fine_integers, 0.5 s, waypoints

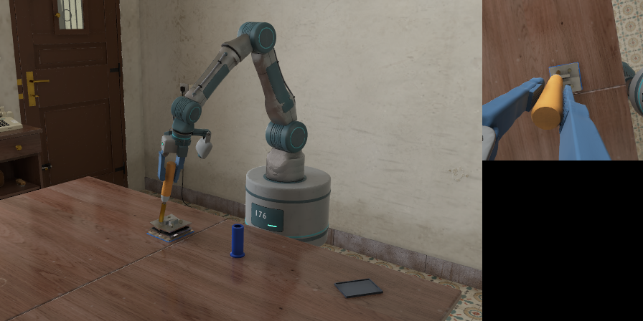R 486 -179 971, 1 -24 -97, -85 50 -13, 32. Base. Camera 1752 979 1505, -79 -55 -27, -57 82 1
48631,-17852,97076,14777,-26248,3304,3218,0,0,0

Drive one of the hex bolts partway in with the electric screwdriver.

48606,-19654,97304,14993,-26742,2139,0,1,-3,1
